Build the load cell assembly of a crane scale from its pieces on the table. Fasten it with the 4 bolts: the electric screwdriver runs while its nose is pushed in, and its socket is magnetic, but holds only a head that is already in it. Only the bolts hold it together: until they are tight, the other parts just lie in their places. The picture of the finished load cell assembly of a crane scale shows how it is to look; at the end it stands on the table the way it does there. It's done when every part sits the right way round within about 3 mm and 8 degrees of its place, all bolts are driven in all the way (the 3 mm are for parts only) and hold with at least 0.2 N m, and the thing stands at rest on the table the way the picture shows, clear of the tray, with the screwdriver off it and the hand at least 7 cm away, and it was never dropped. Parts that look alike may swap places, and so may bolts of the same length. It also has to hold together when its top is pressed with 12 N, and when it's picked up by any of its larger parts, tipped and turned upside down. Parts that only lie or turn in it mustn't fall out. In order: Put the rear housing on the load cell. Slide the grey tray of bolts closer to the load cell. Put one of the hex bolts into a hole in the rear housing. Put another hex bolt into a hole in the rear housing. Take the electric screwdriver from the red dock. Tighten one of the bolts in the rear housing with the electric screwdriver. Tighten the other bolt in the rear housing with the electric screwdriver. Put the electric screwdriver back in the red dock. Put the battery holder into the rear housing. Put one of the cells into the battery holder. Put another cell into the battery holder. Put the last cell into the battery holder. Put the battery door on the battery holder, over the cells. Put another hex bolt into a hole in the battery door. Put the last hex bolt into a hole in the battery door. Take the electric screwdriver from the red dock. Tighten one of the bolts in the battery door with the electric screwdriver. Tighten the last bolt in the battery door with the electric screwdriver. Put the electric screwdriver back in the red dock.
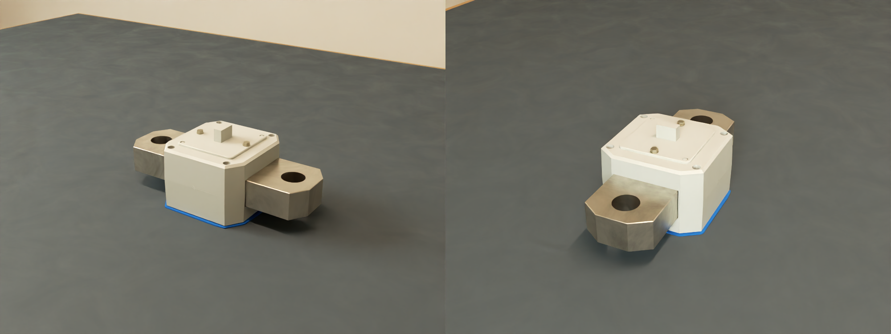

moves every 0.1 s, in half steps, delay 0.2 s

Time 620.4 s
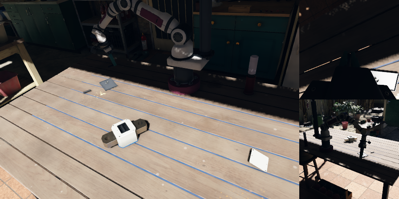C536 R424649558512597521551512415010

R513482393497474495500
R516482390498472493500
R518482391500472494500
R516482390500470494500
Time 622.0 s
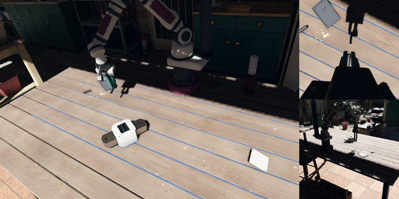C536 R439637469500595532599505485010

R525492395501466496500
R527494395503466497500
R527494395503466497500
R529496398502466499500
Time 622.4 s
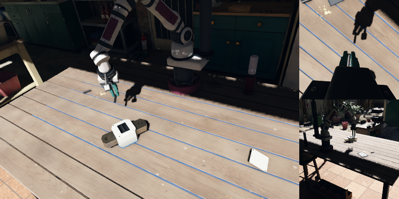C536 R444635447494594534600503509010

R529498396502468499500
R532500395502470499500
R532504401501474498500
R532510416501476498500
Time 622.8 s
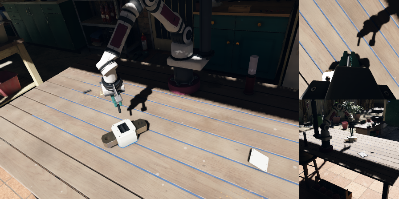C536 R451634426487593535595501532010

R527518437501482498500
R517524463500488500500
R507522483
R502512494
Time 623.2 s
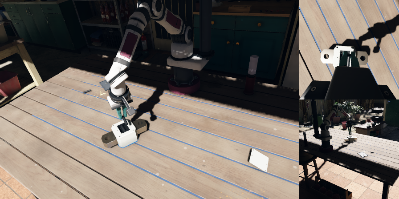C536 R457637410483592535589500546010

hold
hold
hold
hold
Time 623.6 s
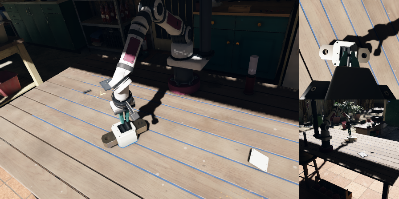C536 R457639409482592534588500547009

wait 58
R498500501
R493504510
R488506519
R488510519
R492512514
R496514507
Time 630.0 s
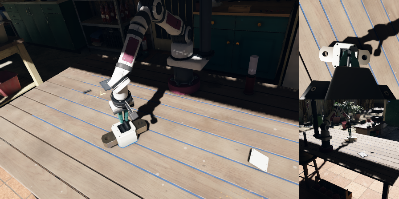C536 R455640412482592534588500547009

R499514502
R501512498
R502510494
R502508494
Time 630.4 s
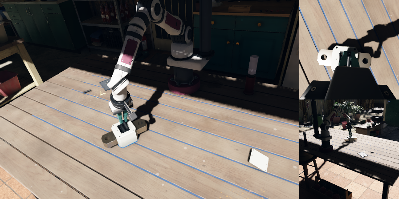C536 R455643413482592534588500547009

R503506497
hold
hold
hold
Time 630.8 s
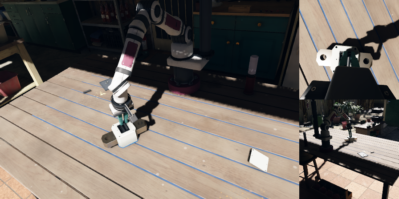C536 R455644413481592535588500547010

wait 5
R504500495499500498514
R504500495499500498505
hold
hold
hold
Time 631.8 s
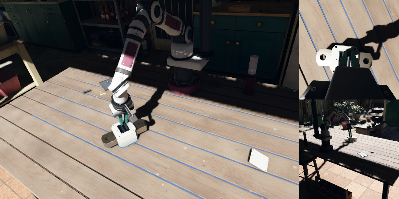C536 R455645412482592534588500547023

hold
R500498500500500500503
R500492500
R499484498500500500505
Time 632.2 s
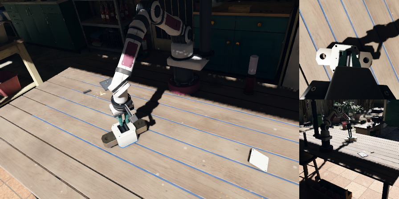C536 R455644412482592534588500547014

R501482498
R501484496
hold
R500498500
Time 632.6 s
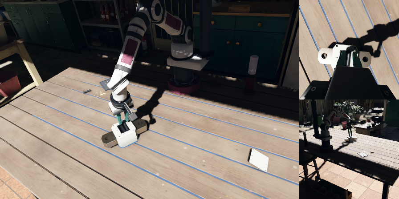C536 R455641412482592534588500547019

hold
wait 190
R499500504498500499492
R493500515496500499500
R487500521496502499500
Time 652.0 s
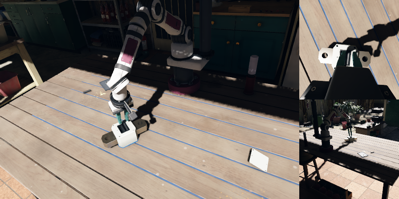C536 R455641412482593534588500547019

R488504519496502499500
R492508512497500497496
R498512508499500498500
R500512500500500500497
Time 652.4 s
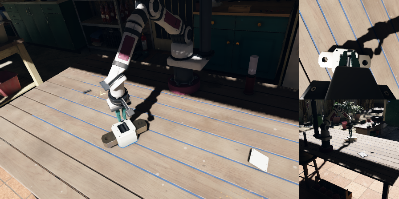C536 R453642416484594531589500546005

R502512499
R503508497
R503504497
R501502496
